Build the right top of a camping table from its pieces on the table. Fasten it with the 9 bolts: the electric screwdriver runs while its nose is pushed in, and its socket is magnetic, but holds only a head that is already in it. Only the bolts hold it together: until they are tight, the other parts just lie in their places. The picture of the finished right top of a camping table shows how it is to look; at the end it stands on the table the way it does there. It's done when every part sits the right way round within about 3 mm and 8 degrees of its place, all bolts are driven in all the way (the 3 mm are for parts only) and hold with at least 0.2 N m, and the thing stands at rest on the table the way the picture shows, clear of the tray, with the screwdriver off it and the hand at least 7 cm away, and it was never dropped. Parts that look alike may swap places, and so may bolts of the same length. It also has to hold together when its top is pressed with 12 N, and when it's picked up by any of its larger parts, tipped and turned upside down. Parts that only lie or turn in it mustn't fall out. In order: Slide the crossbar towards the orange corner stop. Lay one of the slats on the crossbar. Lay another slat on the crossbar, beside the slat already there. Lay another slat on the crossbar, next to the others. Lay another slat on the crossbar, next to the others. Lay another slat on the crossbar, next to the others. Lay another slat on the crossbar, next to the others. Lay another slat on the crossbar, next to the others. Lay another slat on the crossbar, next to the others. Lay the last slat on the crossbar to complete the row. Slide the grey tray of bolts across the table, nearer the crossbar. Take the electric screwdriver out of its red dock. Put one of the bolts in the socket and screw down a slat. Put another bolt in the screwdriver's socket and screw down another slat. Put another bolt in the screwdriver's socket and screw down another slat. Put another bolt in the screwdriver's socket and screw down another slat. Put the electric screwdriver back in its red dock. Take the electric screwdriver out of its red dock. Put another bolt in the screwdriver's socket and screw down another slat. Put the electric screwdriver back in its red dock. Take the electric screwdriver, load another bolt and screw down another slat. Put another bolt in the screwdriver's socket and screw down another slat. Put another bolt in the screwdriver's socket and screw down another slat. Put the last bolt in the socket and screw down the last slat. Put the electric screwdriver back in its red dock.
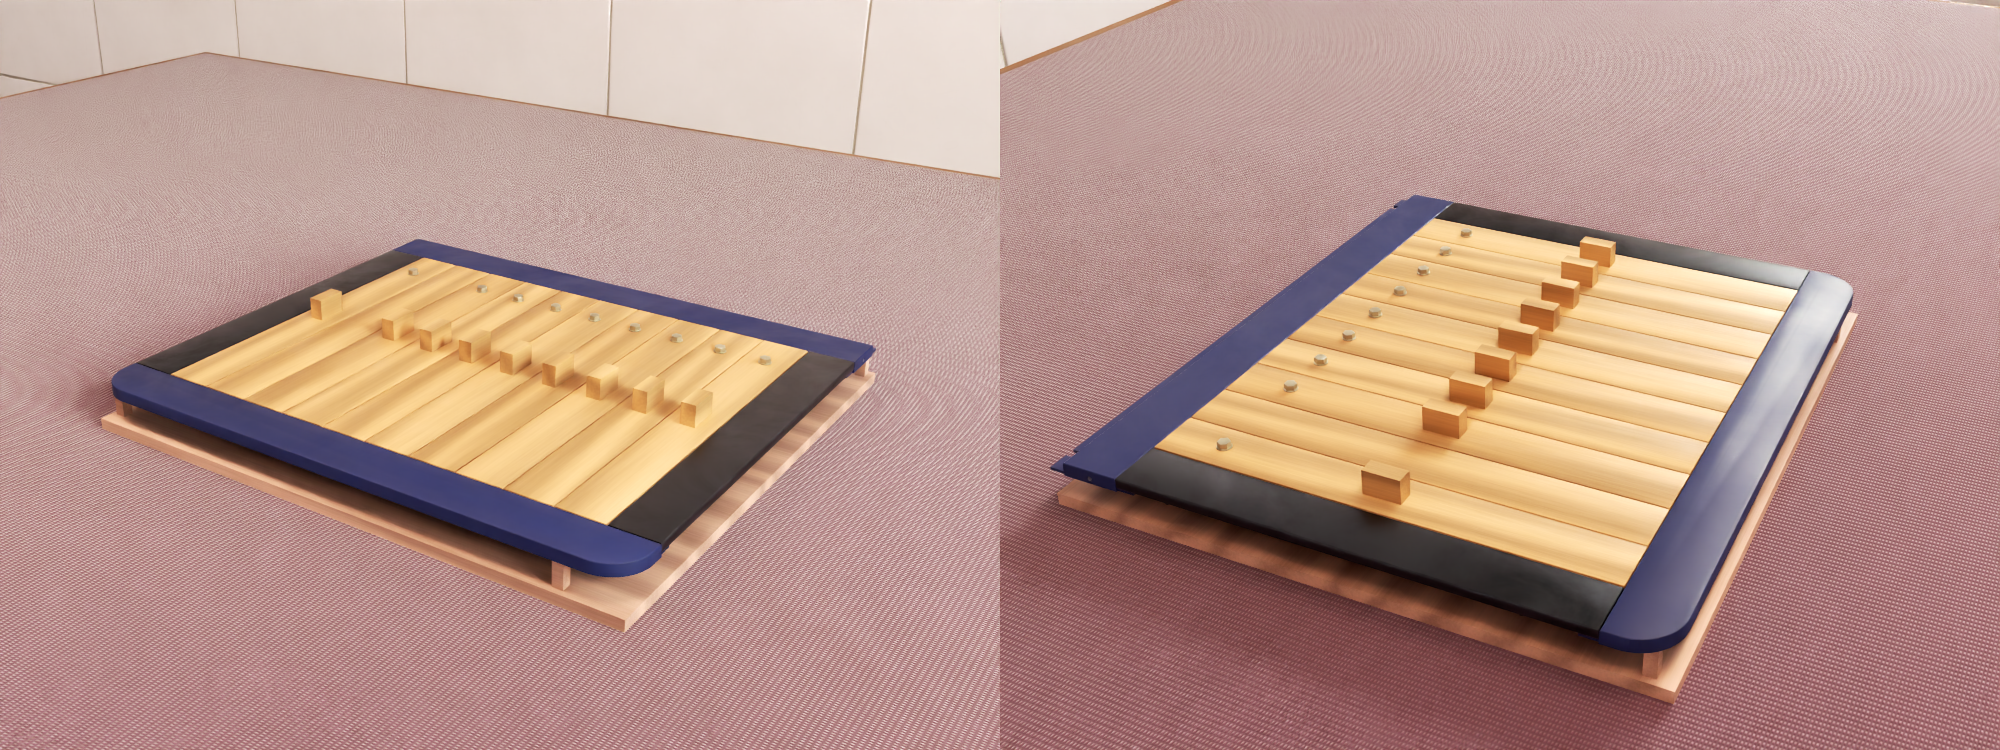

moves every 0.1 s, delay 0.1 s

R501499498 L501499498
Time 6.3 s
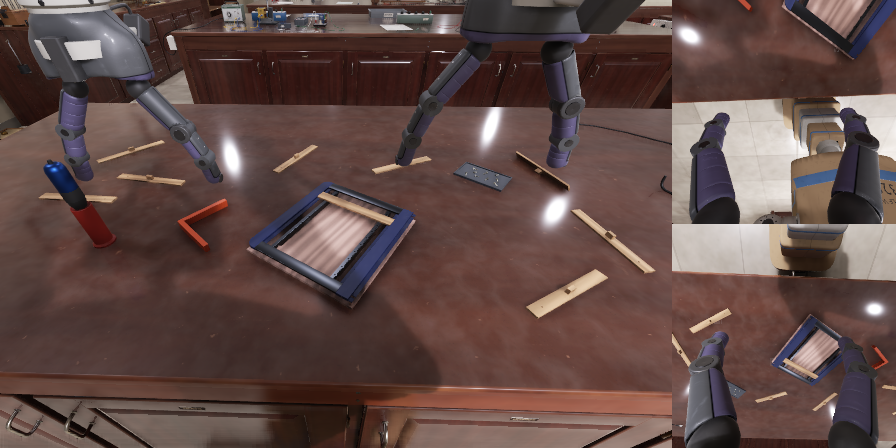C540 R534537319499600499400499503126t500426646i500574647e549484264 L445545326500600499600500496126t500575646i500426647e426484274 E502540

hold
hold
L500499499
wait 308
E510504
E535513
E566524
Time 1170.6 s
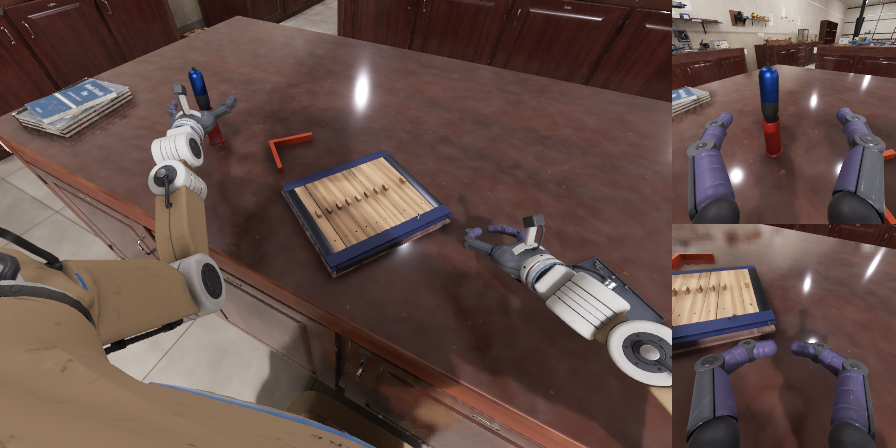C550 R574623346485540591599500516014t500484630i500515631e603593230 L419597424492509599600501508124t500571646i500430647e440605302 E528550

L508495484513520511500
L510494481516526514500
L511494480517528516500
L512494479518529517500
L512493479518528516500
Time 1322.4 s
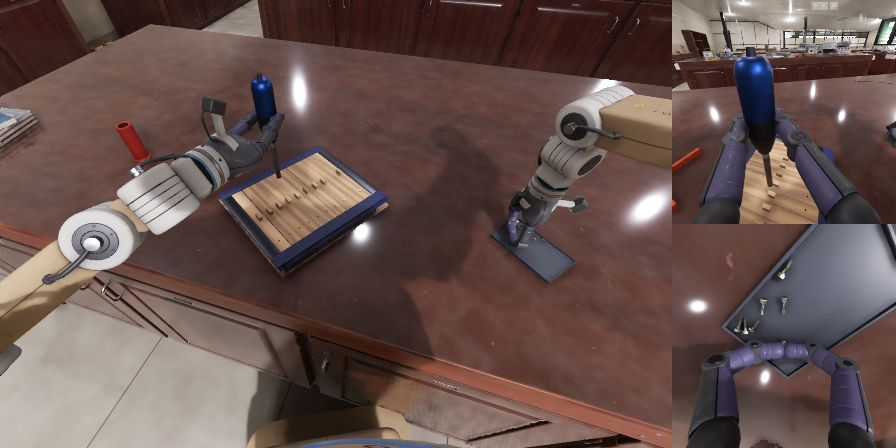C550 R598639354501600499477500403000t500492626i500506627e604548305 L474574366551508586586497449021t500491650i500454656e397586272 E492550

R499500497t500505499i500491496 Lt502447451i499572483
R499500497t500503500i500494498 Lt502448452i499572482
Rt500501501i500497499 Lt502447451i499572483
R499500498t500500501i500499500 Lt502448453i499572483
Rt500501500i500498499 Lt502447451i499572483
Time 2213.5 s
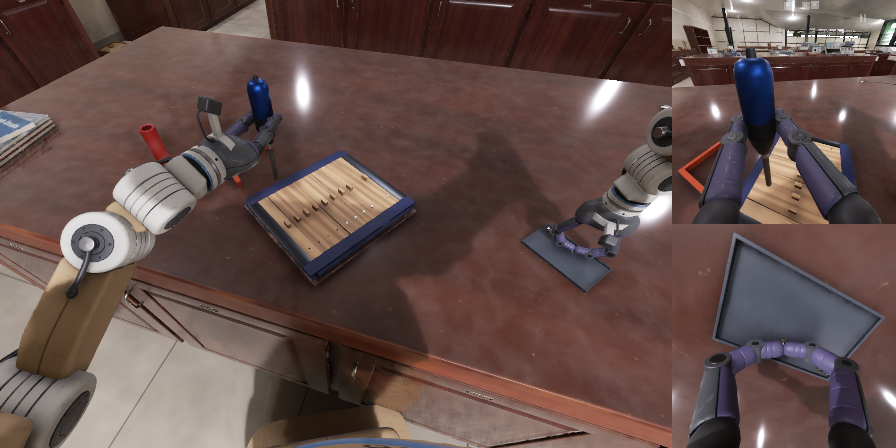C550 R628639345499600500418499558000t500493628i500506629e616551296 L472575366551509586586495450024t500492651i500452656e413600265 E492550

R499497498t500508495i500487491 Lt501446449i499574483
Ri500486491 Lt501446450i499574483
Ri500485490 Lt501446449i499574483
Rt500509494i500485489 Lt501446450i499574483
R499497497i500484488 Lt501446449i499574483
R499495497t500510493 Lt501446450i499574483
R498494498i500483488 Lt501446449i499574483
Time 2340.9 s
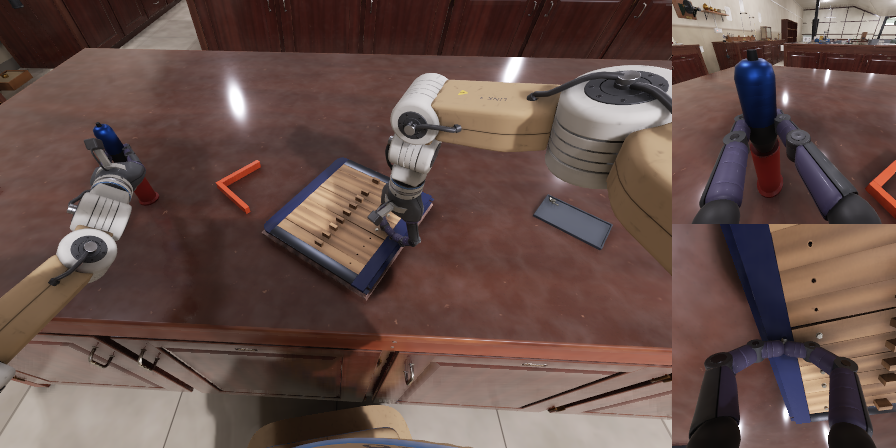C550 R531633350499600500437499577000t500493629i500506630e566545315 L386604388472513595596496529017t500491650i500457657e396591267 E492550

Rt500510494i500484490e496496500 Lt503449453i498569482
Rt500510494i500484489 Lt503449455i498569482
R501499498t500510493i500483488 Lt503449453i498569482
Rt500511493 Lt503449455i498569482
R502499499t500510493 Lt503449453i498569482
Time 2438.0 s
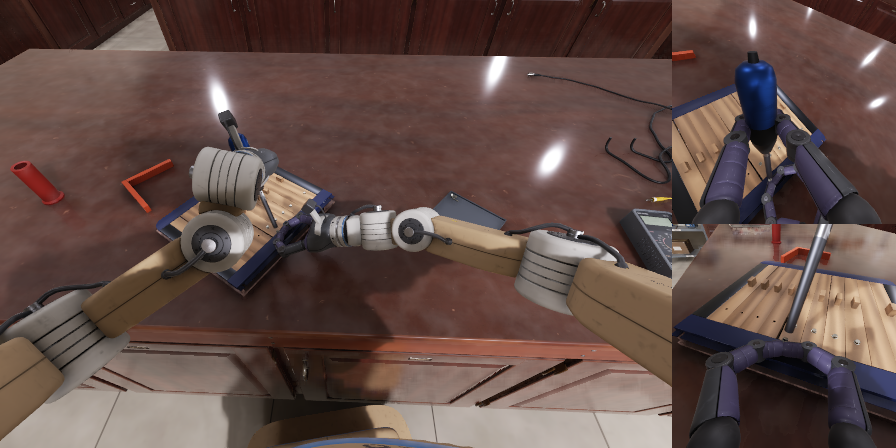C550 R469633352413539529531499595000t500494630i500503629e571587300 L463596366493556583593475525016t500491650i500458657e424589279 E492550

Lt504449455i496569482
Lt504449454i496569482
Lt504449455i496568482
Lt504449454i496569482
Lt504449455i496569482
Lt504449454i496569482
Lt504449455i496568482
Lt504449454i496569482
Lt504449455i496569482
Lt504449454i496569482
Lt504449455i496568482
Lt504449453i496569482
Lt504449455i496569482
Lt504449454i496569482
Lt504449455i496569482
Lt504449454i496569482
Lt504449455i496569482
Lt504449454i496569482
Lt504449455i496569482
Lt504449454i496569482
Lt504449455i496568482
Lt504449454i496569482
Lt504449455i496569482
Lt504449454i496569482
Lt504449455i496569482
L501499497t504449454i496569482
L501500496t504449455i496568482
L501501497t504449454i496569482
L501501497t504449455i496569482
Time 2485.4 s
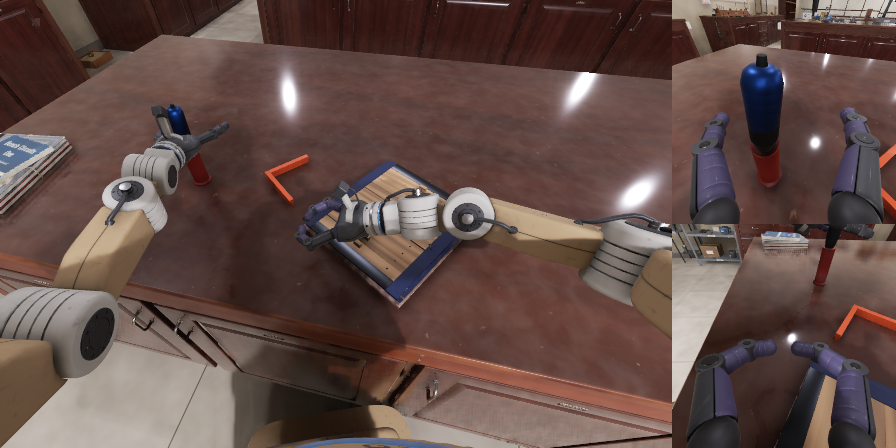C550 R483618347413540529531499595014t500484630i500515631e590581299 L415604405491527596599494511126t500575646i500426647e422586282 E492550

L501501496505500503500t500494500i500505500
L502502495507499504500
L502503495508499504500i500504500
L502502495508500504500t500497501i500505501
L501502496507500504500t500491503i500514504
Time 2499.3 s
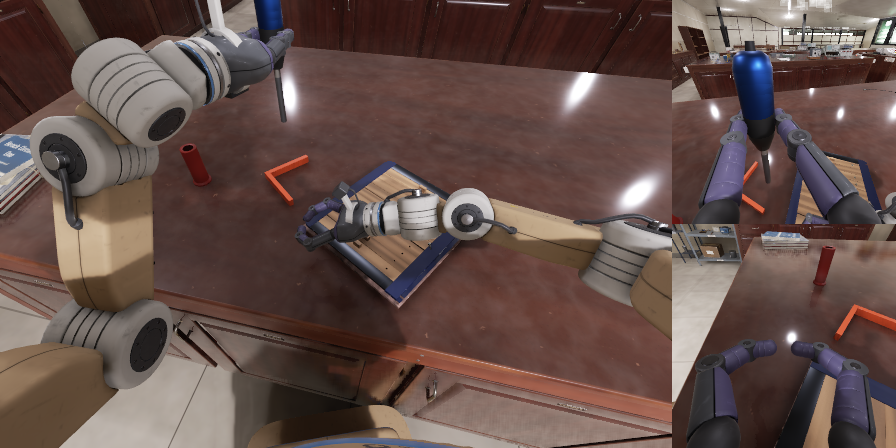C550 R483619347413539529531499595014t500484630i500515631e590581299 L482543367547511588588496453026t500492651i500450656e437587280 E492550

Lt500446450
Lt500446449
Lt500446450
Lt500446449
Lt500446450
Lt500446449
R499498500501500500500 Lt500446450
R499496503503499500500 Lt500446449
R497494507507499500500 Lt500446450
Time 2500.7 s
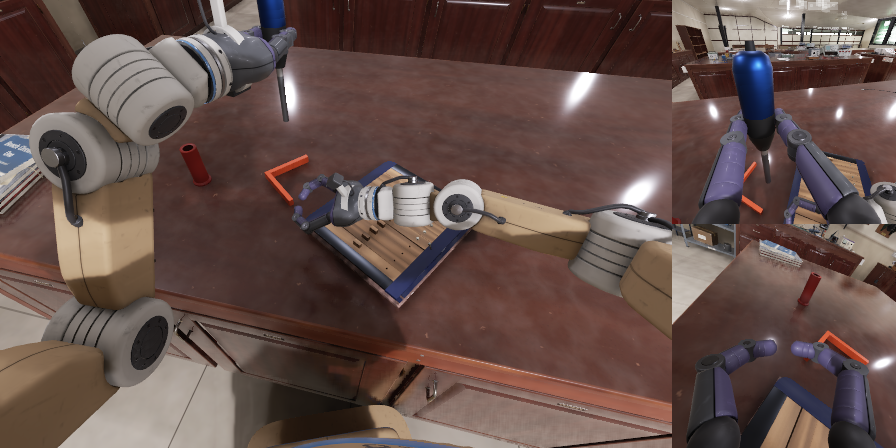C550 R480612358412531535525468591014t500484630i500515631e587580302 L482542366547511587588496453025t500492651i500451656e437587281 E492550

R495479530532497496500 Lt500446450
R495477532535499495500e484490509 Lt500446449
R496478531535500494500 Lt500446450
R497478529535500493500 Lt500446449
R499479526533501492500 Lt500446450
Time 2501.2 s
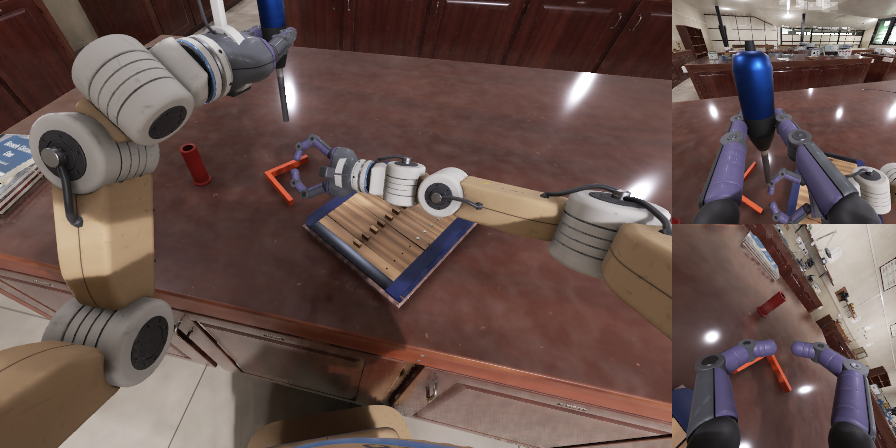C550 R478601375412515545516420558014t500484630i500515631e580575306 L482542366547511587588496453025t500492651i500451656e438587280 E492550

R500480524532502492500 Lt500446449
R501482521529503492500 Lt500446450
R502484518526503492500 Lt500446449
R502486513520503494500 Lt500446450
R501490508514502496500 Lt500446449
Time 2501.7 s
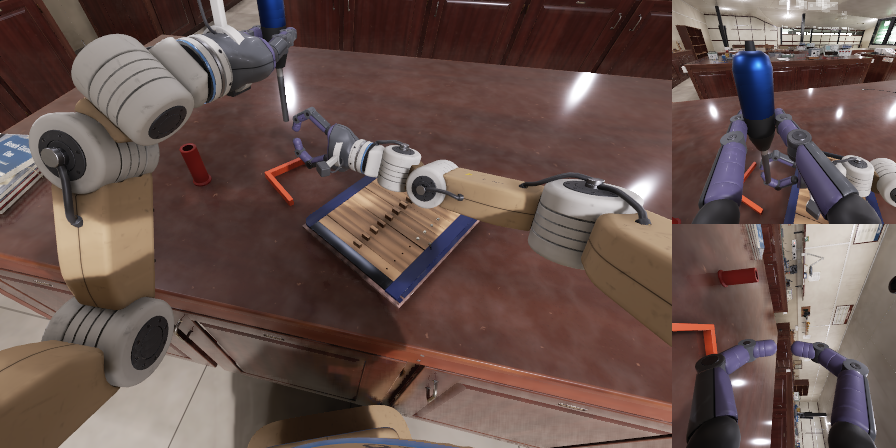C550 R478593388415502552503400509014t500484630i500515631e572573308 L482542366547511587588496453025t500492651i500451656e438587280 E492550

R500494503507501498500 Lt500446450
R500496500503501499500 Lt500446449
Lt500446450
Lt500446449
Lt500446450
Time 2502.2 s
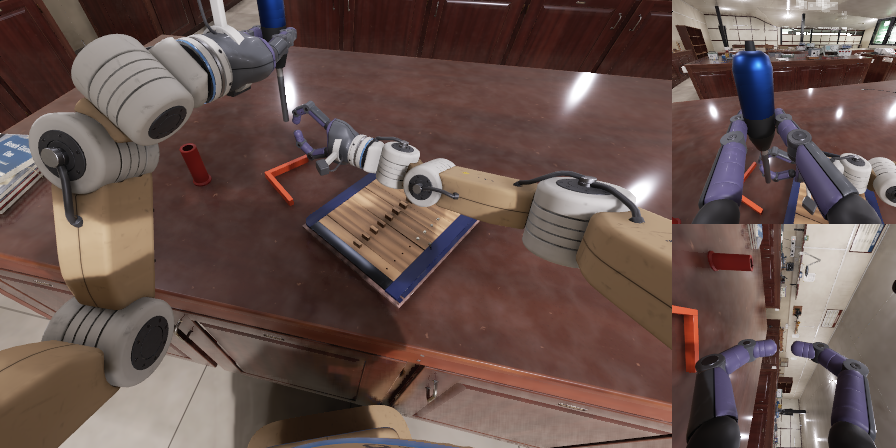C550 R479591389416499554500400499014t500484630i500515631e570572309 L482542366548511587588496453025t500492651i500451656e438587280 E492550

Lt500446449
Lt500446450
Lt500446449
Lt500446450
Lt500446449
Lt500446450
Lt500446449
Lt500446450
Lt500446449
Lt500446450
Lt500446449
Lt500446450
Lt500446449
Lt500446450
Lt500446449
Lt500446450
Lt500446449
Lt500446450
Lt500446449
Lt500446450
Lt500446449
Lt500446450
Lt500446449
Lt500446450
Lt500446449
Lt500446450
Lt500446449
Lt500446450
Lt500446449
Lt500446450
Lt500446449
Lt500446450
Lt500446449
Lt500446450
Lt500446449
Lt500446450
Lt500446449
Lt500446450
Lt500446449
Lt500446450
Lt500446449
Lt500446450
Lt500446449
Lt500446450
Lt500446449
Lt500446450
Lt500446449
Lt500446450
Lt500446449
Lt500446450
Lt500446449
Lt500446450
Lt500446449
Lt500446450
Lt500446449
Lt500446450
Lt500446449
Lt500446450
Lt500446449
Lt500446450
Lt500446449
Lt500446450
Lt500446449
Lt500446450
Lt500446449
Lt500446450
Lt500446449
Lt500446450
Lt500446449
Lt500446450
Lt500446449
Lt500446450
Lt500446449
R502499498502499498500 Lt500446450
R505501496505498495500 Lt500446449
R511503493509495490500 Lt500446450
R516504489513493485500 Lt500446449
R522506486519490479500 Lt500446450
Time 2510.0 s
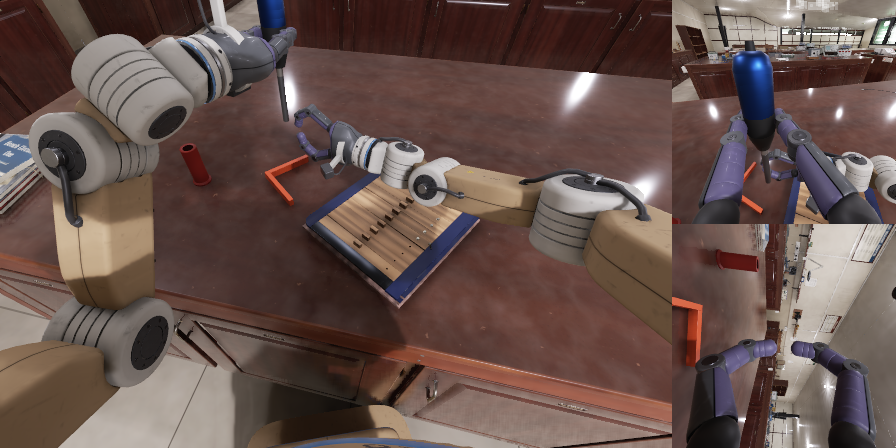C550 R481592388414502551493401492014t500484630i500515631e573571309 L482542366548511587588495453025t500492651i500451656e438587280 E492550

R529510482526486473500e527470506 Lt500446449
R535512479531482468500 Lt500446450
R537513477533479466500 Lt500446449
R537513476533477466500 Lt500446450
R537513476534475466500 Lt500446449
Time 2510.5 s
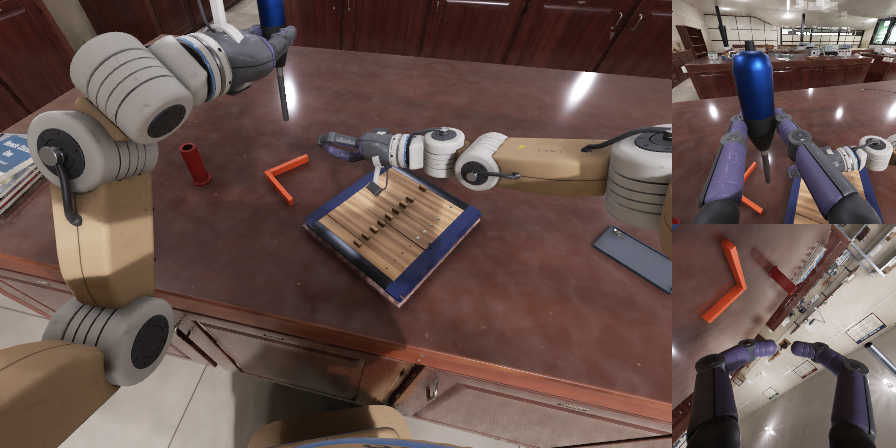C550 R498599378410530533456435438014t500484630i500515631e591551311 L482542366548511587588496453025t500492651i500451656e438587280 E492550

R535512478532474469500e510466499 Lt500446450
R532512480528473471500e508476497 Lt500446449
R530512480527472472500e506481497 Lt500446450
R528511480527470472500e502481498 Lt500446449
R528510480526467472500e498481500 Lt500446450
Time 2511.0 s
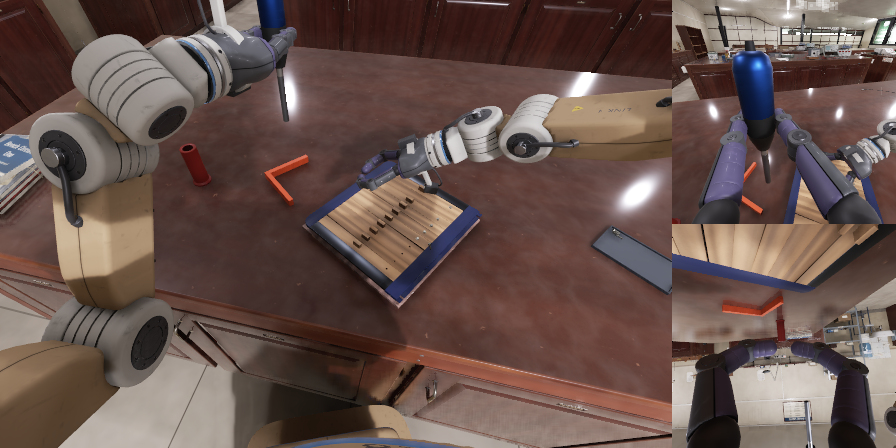C550 R514607368421558519472494404014t500484630i500515631e596540309 L482543366548511587588495453025t500492651i500451656e437587280 E492550

R527510482523467473500e494483501 Lt500446449
R525509483521466474500e491484502 Lt500446450
R525511482519465475500e488487503 Lt500446449
R524509482517464476500e486488504 Lt500446450
R523509482514464477500e484490504 Lt500446449
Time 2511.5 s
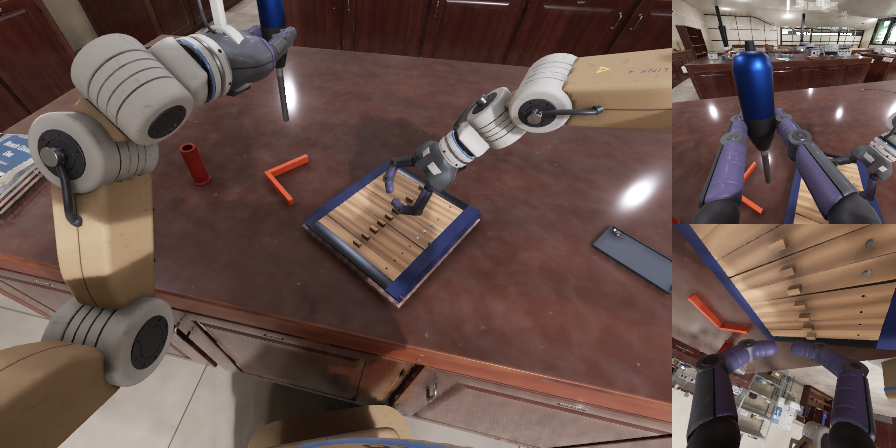C550 R530614358450586508544534417014t500484630i500515631e595530309 L482543366548511587588496453025t500492651i500451656e437587280 E492550

R523510482511464477500e482493505 Lt500446450
R524512482509463477500e480496506 Lt500446449
R523510483507463478500e479496506 Lt500446450
R523513482505464479500e479501506 Lt500446449
R519514485503469482500e481505506 Lt500446450
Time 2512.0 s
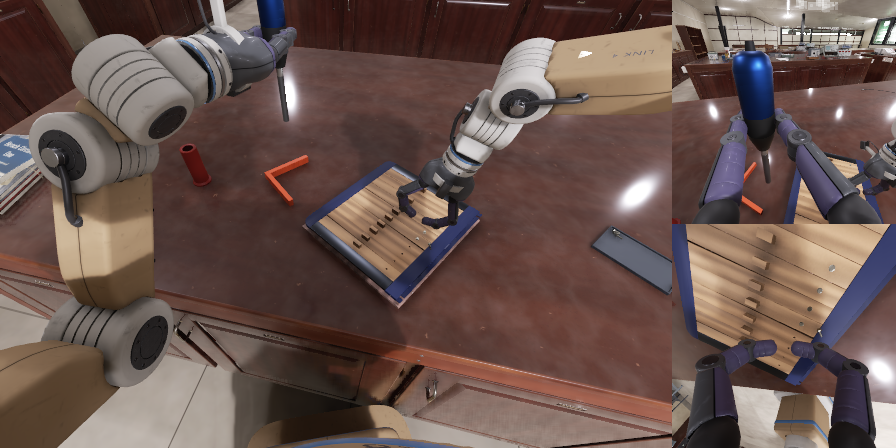C550 R542620350479598503590520463014t500484630i500515631e590527310 L482542366548511587588496453025t500492651i500451656e437587280 E492550

R514515489502476486500e484509506 Lt500446449
R510516491501483490500 Lt500446450
R505514494500491494500 Lt500446449
R501509497500497497500 Lt500446450
R499507497500499499500 Lt500446449
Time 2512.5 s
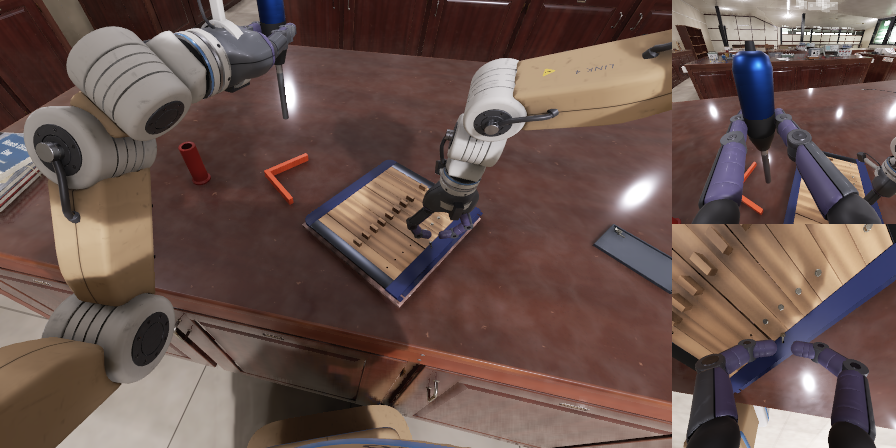C550 R550627345500600502600500501014t500484630i500515631e584529312 L482541366547511587588496453025t500492651i500451656e438586281 E492550

R499504498 Lt500446450
Lt500446449
Lt500446450
Lt500446449
Lt500446450
Lt500446449
Lt500446450
L498498498t500446449
L497499499t500446450
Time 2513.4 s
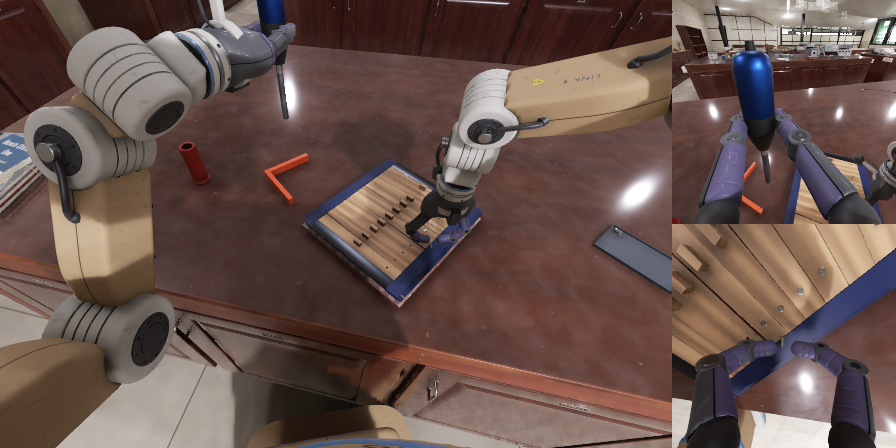C550 R550629344501600501600499502014t500484630i500515631e583530313 L482541366548511587588496453025t500492651i500451656e438586281 E492550

L495500500501499500500t500446449
L491502503501498500500t500446450
L488503504500497500500t500446449
L484505507500496500500t500446450
L480507509500495500500t500446449
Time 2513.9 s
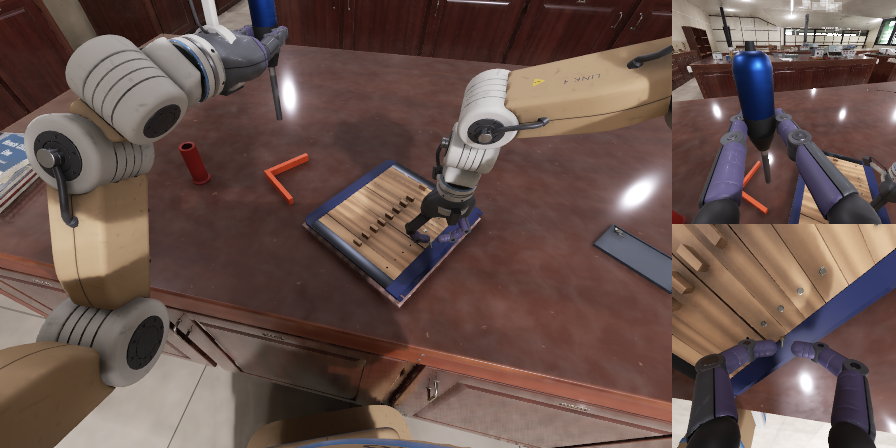C550 R550629344501600501600499502014t500484630i500515631e583530313 L479543368545510589589495455025t500492651i500451656e436587280 E492550

L475510511500494500500t500446450
L471512513500493500500t500446449
L469512514501492500500t500446450
L469512514501492501500t501446449
L468513514500492501500t501446450
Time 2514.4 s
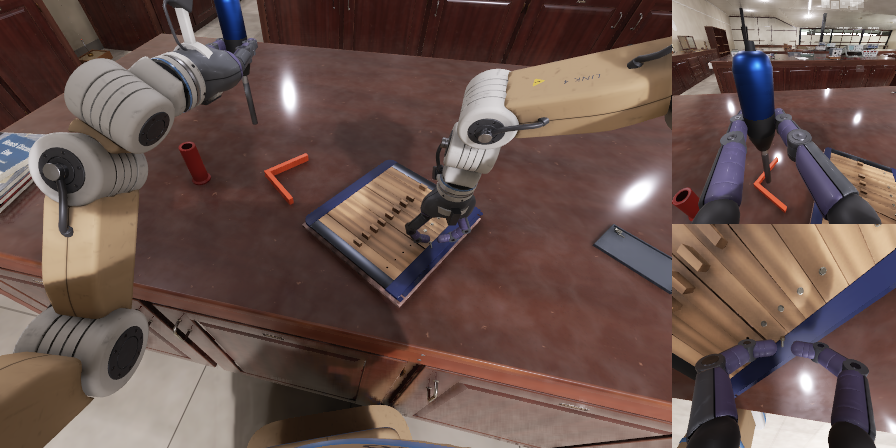C550 R550629344501600501600499502014t500484630i500515631e583530312 L465549376534510593594495466025t500492651i500451656e429590278 E492550

L467514515500491500500t501446449e483502497
L466514516500491500500t501446450
L466513516501491500500t501446449
L467512515501492500500t501446450
L469512515500492500500t501446449
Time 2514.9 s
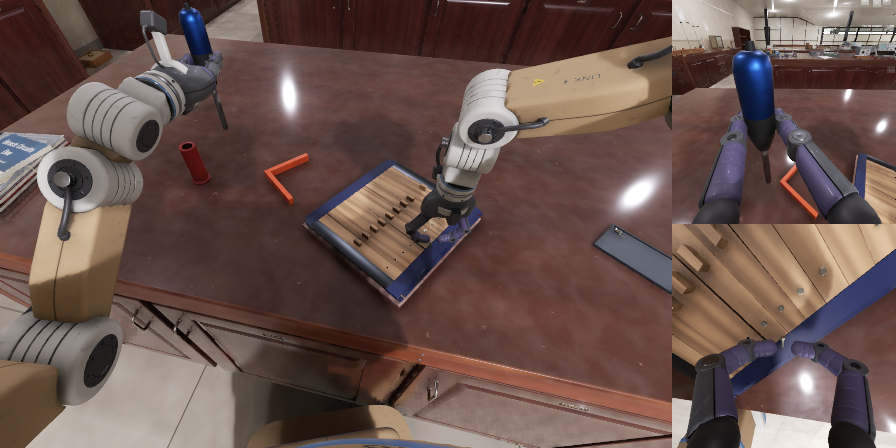C550 R550629344501600501600499502014t500484630i500515631e583530312 L448558385520510598598496481025t500492651i500451656e422592277 E492550

L468512516500491500500t501446450
L468512515500491500500t501446449
L469513515500492500500t501446450
L470512515500492501500t501446449
L471512514501492501500t501446450e494492506
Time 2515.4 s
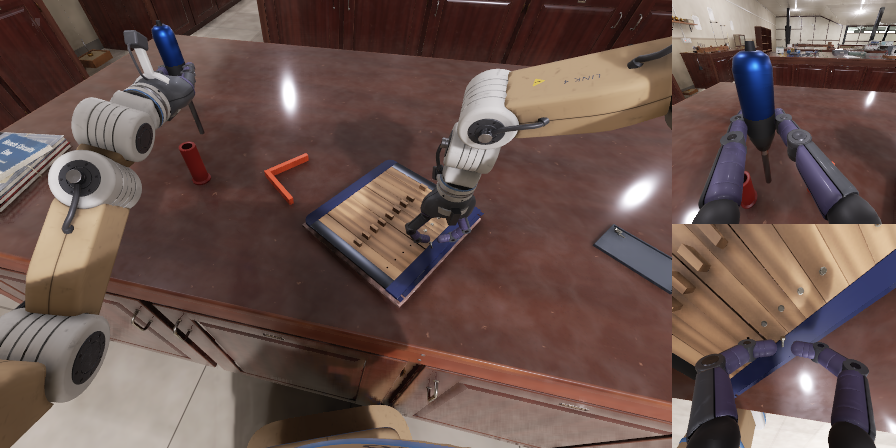C550 R550629344501600501600499502014t500484630i500515631e583530312 L431565394505511599600495495025t500492651i500451656e418591277 E492550

L472511513501492500500t501446449
L475510512500493500500t501446450
L479508511500494500500t501446449
L485506507500496500500t501446450
L489503504500497500500t501446449
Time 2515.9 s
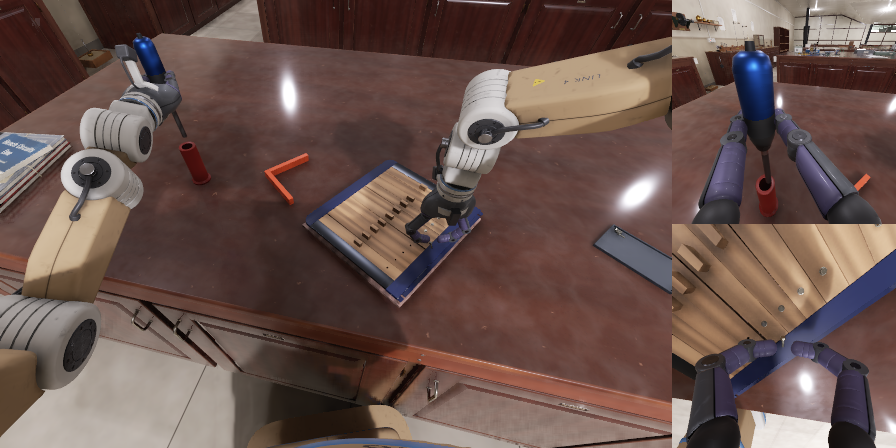C550 R550629344501600501600499502014t500484630i500515631e584530312 L418572401493510599600496507025t500492650i500451656e416587279 E492550

L492501502t501446450
L495499502500498500500t501446449
L498498500t501446450
Lt501446449
Lt501446450
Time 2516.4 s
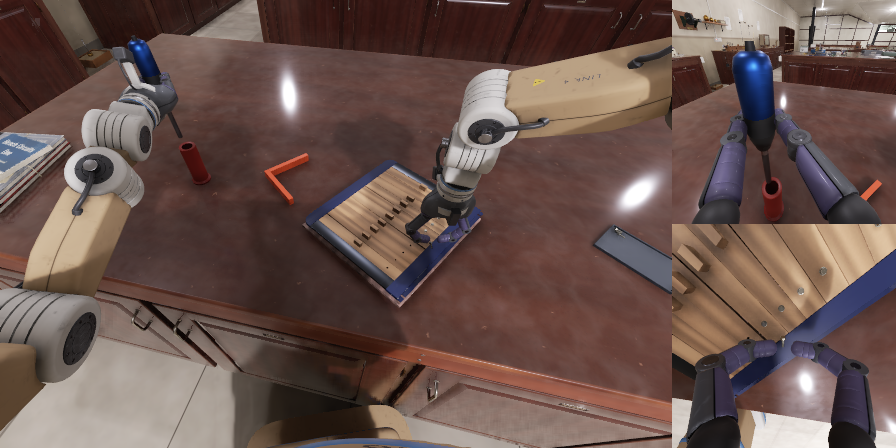C550 R550629344501600501600499502014t500484630i500515631e584530312 L415573403490510599599495510025t500492650i500451656e417586280 E492550

Lt501446449
Lt501446450
Lt501446449
Lt501446450
Lt501446449
Lt501446450
Lt501446449
L500499499t501446450
L500501499500500501500t501446449
L500504499t501446450
L500508499t501446449
L501513499t501446450
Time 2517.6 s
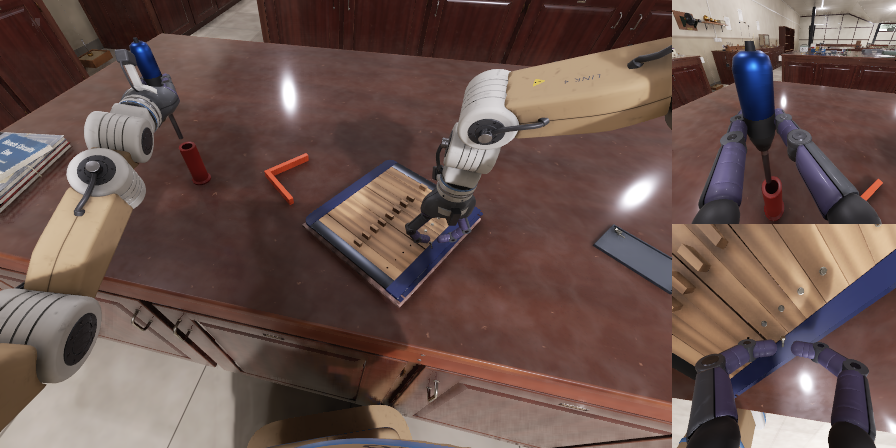C550 R550629344501600501600499502014t500484630i500515631e583530312 L415575403490510599599496510025t500492650i500451656e417586280 E492550

L501517499499500501500t501446449
L500519499t501446450
L499521498t501446449
L500520498t501446450
L500515498t501446449
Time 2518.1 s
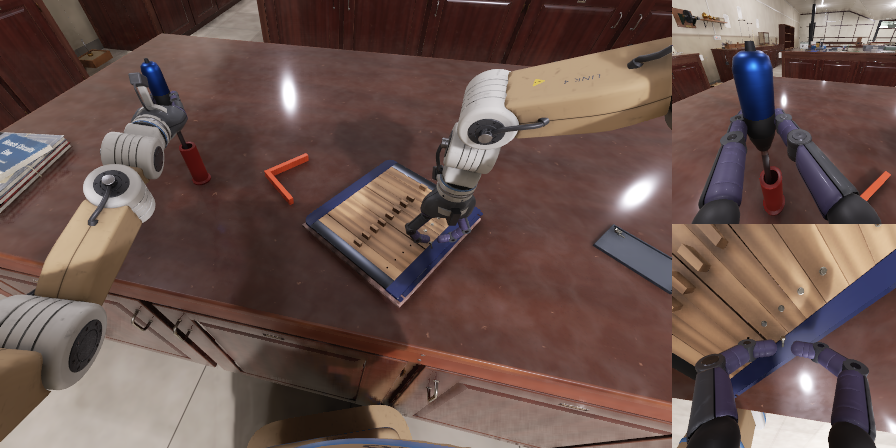C550 R550629344501600501600499502014t500484630i500515631e583530312 L415584403490511599599497510025t500492650i500451656e418588279 E492550

L501509498t501446450
Lt501446449
Lt501446450
Lt501446449
Lt501446450
Lt501446449
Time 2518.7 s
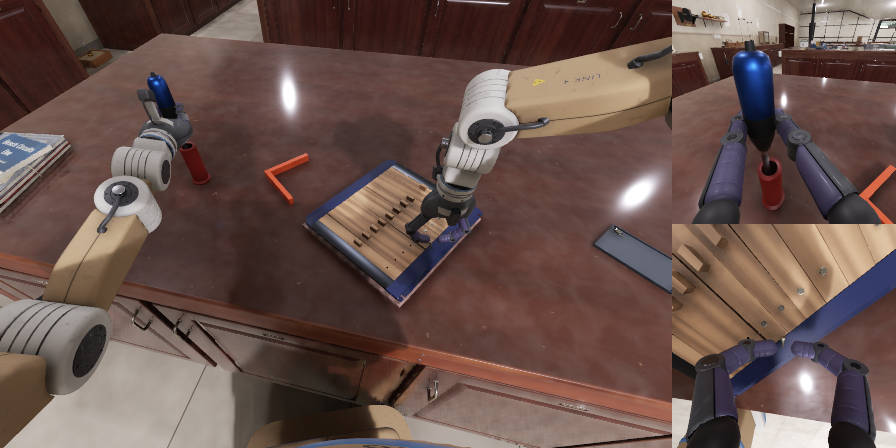C550 R550629344501600501600499502014t500484630i500515631e583530312 L415590403490511599599497510025t500492650i500451656e419589278 E492550

Lt501446450
Lt501446449
Lt501446450
Lt501446449
Lt501446450
Lt501446449
Lt501446450
Lt501446449
Lt501446450
Lt501446449
Lt501446450
Lt501446449
Lt501446450
Lt501446449
Lt501446450
Lt501446449
Lt501446450
Lt501446449
Lt501446450
Lt501446449
Lt501446450
Lt501446449
Lt501446450
Lt501446449
Lt501446450
Lt501446449
Lt501446450i499575483
Lt501446449i499576483
Lt501446450i499575483
Lt501446449i499576483
Lt501446450i499575483
Lt501446449i499576483
Lt501446450i499575483
Lt501446449i499576483
Lt501446450i499575483
Lt501446449i499576483
Lt501446450i499575483
Lt501446449i499576483
Lt501446450i499575483
Lt501446449i499576483
Lt501446450i499575483
Lt501446449i499576483
Lt501446450i499575483
Lt501446449i499576483
Lt501446450i499575483
Lt501446449i499576483
Lt501446450i499575483
Lt501446449i499576483
Lt501446450i499575483
Lt501446449i499576483
Lt501446450i499575483
Lt501446449i499576483
Lt501446450i499575483
Lt501446449i499576483
Lt501446450i499575483
Lt501446449i499576483
Lt501446450i499575483
Lt501446449i499576483
Lt501446450i499575483
Lt501446449i499576483
Lt501446450i499575483
R500499498 Lt501446449i499576483
R500500497 Lt501446450i499575483
R499501496500499500500e501508501 Lt501446449i499576483
R499502497 Lt501446450i499575483e497496503
R500503497 Lt501446449i499576483
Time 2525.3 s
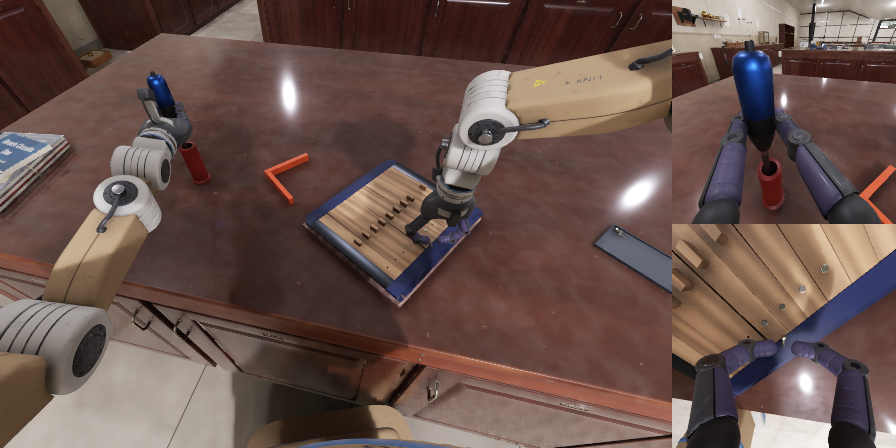C550 R550629343501600501600499502014t500484630i500515631e584531312 L415589403490511599599497510025t500492650i500451656e419589278 E492550

R500503498 Lt501446450i499575483
R500503498 L499499498t501446449i499576483
R500501499 Lt501446450i499575483
R500501499 Lt501446449i499576483
Lt501446450i499575483
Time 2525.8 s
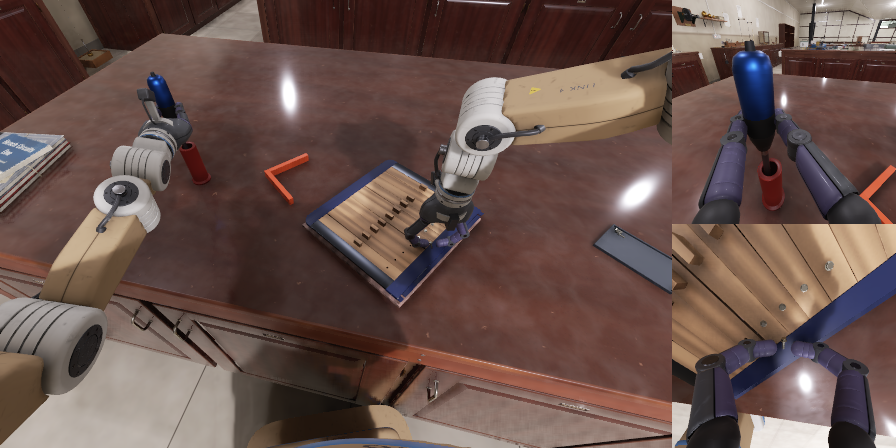C550 R550632343501600501600499502014t500484630i500515631e584533313 L415590403490511599599497510025t500492650i500451656e418589279 E492550

R500500498 Lt501446449i499576483
R499500498 Lt501446450i499575483
R499500499500500501500 Lt501446449i499576483
R500500499 Lt501446450i499575483
R501501498 Lt501446449i499576483
